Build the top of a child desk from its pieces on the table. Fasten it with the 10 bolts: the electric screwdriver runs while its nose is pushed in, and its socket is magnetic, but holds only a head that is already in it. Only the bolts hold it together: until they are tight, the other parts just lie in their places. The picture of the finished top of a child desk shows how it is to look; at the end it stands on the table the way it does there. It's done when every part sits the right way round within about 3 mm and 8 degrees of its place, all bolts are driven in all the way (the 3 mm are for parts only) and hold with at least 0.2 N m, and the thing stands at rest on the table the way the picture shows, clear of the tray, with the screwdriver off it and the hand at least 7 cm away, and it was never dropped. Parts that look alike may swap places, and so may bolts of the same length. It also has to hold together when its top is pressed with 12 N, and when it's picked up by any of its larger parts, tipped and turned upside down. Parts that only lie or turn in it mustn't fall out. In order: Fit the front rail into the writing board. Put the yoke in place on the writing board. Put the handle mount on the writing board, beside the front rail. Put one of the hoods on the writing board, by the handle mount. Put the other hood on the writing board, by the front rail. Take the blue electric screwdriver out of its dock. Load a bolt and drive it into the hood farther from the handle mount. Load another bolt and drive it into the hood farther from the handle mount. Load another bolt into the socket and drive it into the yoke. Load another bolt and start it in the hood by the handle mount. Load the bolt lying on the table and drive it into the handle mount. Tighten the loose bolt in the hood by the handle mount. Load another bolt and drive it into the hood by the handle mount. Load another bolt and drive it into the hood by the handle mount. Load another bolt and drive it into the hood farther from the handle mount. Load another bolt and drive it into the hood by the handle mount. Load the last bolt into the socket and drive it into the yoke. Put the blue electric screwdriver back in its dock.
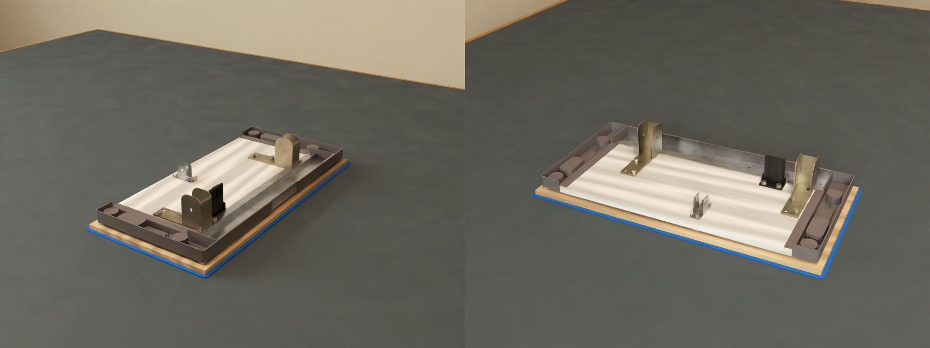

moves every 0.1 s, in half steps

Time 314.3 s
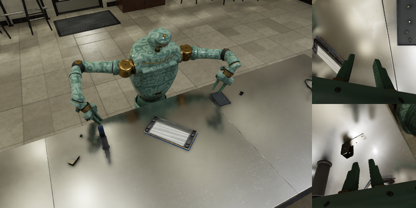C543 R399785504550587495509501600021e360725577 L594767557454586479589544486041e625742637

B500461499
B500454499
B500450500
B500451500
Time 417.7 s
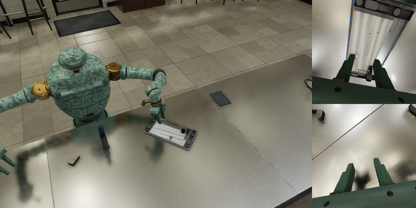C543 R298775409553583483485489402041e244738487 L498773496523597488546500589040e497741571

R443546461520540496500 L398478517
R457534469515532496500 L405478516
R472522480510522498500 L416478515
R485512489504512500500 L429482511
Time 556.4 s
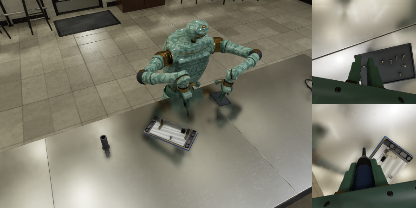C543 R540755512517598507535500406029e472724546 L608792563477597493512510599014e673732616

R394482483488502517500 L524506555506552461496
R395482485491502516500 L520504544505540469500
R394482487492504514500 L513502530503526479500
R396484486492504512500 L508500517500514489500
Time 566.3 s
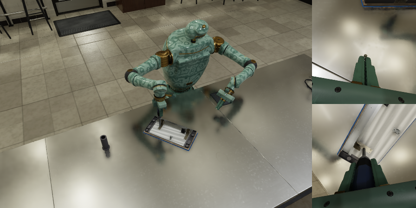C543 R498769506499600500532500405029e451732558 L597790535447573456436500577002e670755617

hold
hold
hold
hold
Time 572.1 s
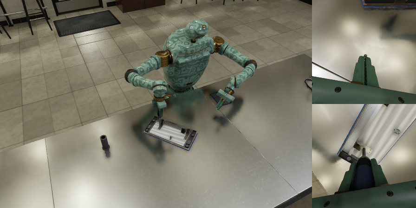C543 R498769506500600500532500405029e451732559 L597790535447572456436500577002e670755617

R499504502
R499500502
R499494502
R499484502
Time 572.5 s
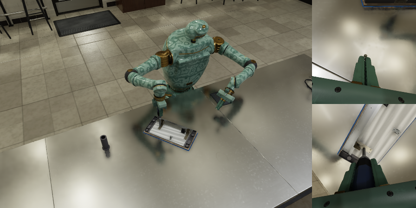C543 R498768506500600500532500405029e451732558 L597790535447573456436500577002e670755617

R499470502
R499452502
R504444502
R510444502
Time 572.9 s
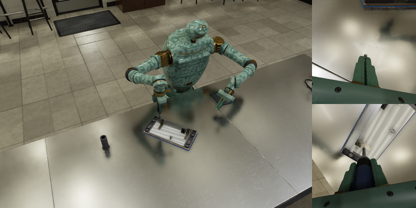C543 R498758506500600500532500405029e453728558 L597790535447573456436500577002e670755617

R524452504499500497500
R545462507501500492500
R569480511503500488500
R588494513504500486500
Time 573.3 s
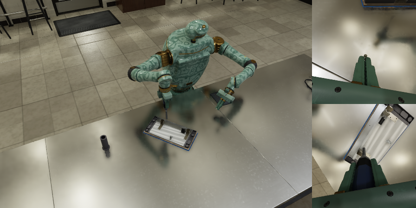C543 R510752507506600502532500405029e457724555 L597790535447573456436500577002e670755617

R598502516505500485500
R600506517506498483500
R601506519508498482500
R603502520511500481500
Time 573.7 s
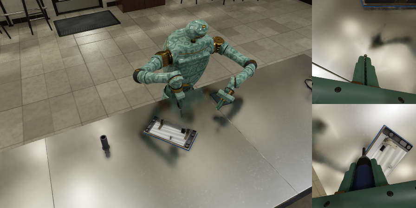C543 R532754511518598507533501406029e466725549 L597790535447573456436500577002e670755617

R601502519513500482500e547502477
R602502517513500480500
R604502518515500481500
R605504521517498481500
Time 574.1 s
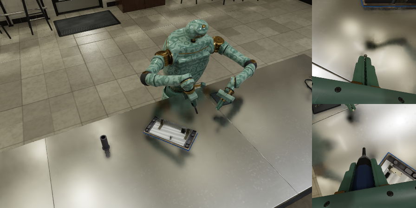C543 R555755515531593519534507406029e478726544 L597790535447573456436500577002e670755617

R606504523519498482500
R599504525521500483500
R590504525520500485500
R578508522517498486500
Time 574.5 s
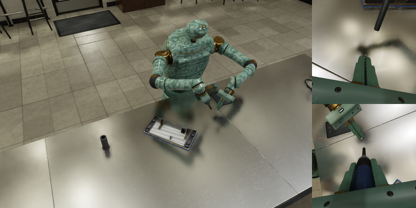C543 R575756520541585533536518409029e493729540 L597790535447573456436500577002e670755617

R557512519511498490500
R535514516507500494500
R516512509
R506506507
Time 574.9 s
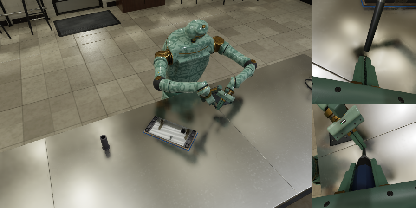C543 R582759522543582537537521410029e498732539 L597790535447573456436500577002e670755617

hold
R499498502
hold
hold
R499498502
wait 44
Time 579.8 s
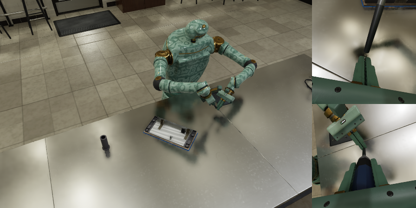C543 R583760522543582537537520410029e498733539 L597790535447573456436500577002e670755617

R499502502
R498510504
R500512504
R502506505
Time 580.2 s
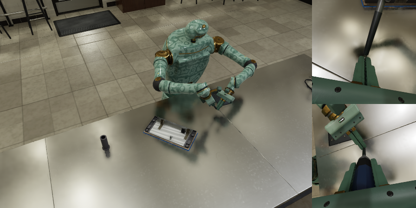C543 R583762523543582537537520410029e498734539 L597790535447573456436499577002e670755617

R502502505504508502500
R501500503511520509500
R499500502522542519500e496478500
R501498503535566529500
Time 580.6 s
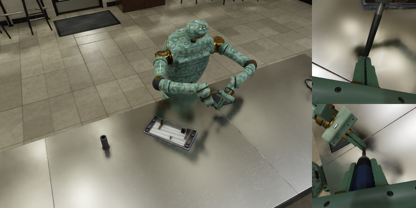C543 R583763523543582537520531407029e497732539 L597790535447573456436499577002e670755617

R501498503544580535500
R501498503545584538500
R501498503538572532500
R499496502527552523500e500496500
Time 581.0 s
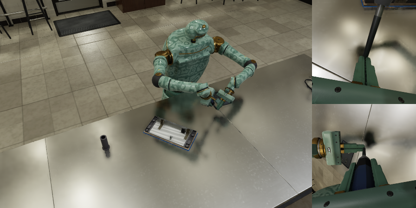C543 R583763523543582537453555431029e497727540 L597790535447572456436500577001e670755617

R499498502504508502500
R501498503477454479500
R501498503461424465500
R501498503455416462500
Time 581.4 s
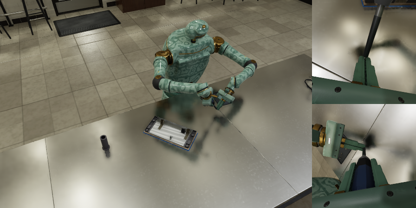C543 R583763523543582537489545412029e497731539 L597790535447573456436500577002e670755617

R499498502457422463500
R499498502464432468500
R501498503480460482500
R501500503497494497500
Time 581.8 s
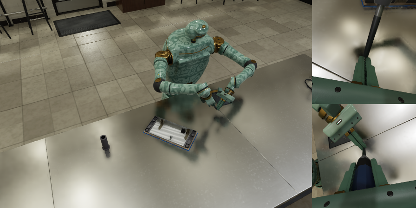C543 R583763523543582537532524408029e499736539 L597790535447573456436500577002e670755617

R501500503505510502500
hold
hold
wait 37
L497496501499500502514
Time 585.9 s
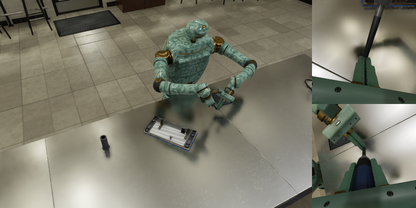C543 R583763523543582537528527408029e498736539 L597790535447573456436499577002e670755617

hold
hold
hold
hold
R497494501 L503498503
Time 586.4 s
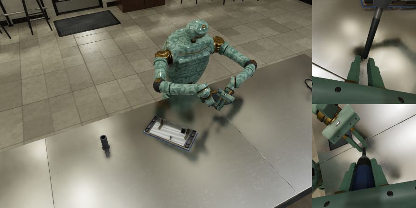C543 R583763524544582537527527408029e498736539 L597790535447572456436499577016e670755617

R496490498 L505494504
R490484493499502502500 L507488510497504497500
R482480487498502504500 L510484516495510491500
R466478478498506505500 L512488521492520483500
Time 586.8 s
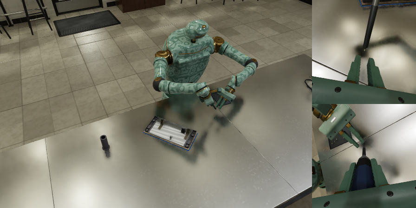C543 R580760521543583536526527407029e498734539 L599788537448574457440504580016e672753618

R450482469496510509500 L513492524488532473500
R435486460493514515500 L512498527483546464500
R422490454491516520500e464468508 L511502529480556456497
R417492450490518522500 L511504529480560456507
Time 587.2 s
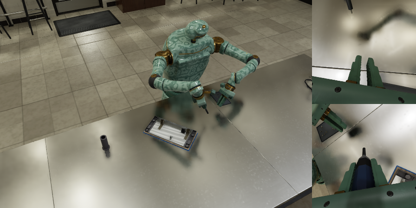C543 R566758512536590526512524404029e491729540 L601788543456582464477528593013e674746618

R416492447490520522500 L510506531480564456508
R414492448488520521500 L510506531484568458500
R413490450488518521500 L510506531486568459500
R411490449490518522500 L510504531488570459500
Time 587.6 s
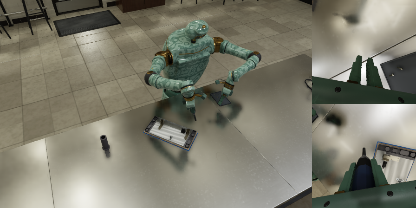C543 R546757500524596515495516402029e485725542 L604790550467591473535538586011e673737616

R414492448490520522500 L509504533490570463500
R413492450490520522500 L509502533493572466500
R412492452490520522500 L512502532495574467500
R419494457489518519500 L510502531499574469500
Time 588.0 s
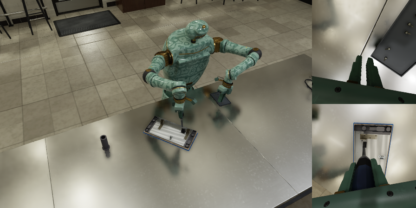C543 R527756489509599505478507403029e482721543 L606791556479596483582526550011e671729615

R428500461489516519500 L510504531500576471500
R445508471493512515500 L512502532503576473500
R463516481495508511500 L512502532506574476500
R479518488 L511502529507570479500
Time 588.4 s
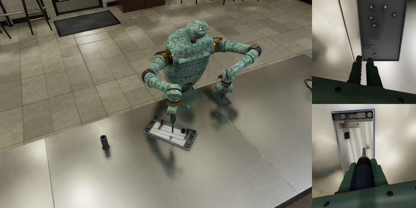C543 R516759483500600500470500405029e481722543 L609792563491599495600509497011e668722612

R493514497499502502500 L510502526506564481500
R499508502 L506502520507548485500
L503500512506530492500
L503500508502516496500
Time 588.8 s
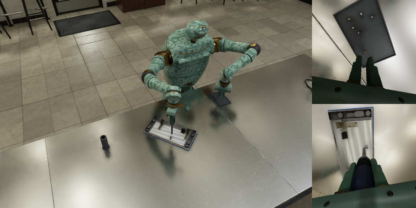C543 R516761482499600500469500405029e480723543 L610792567500600500594501466011e665718611

hold
L499498502500500500500
hold
hold
